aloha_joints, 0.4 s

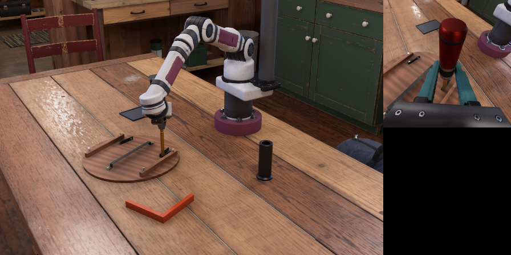R joints -29 60 65 -78 138 -77, 345 79 909, -45 -72 -52, -85 53 0, 30. Camera 964 1347 1509, -45 -79 -41, -86 50 -2
[-0.513, 1.050, 1.136, -1.365, 2.407, -1.337, 0.38]

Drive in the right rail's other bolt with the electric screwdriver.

[-0.512, 1.050, 1.139, -1.352, 2.393, -1.326, 0.00]
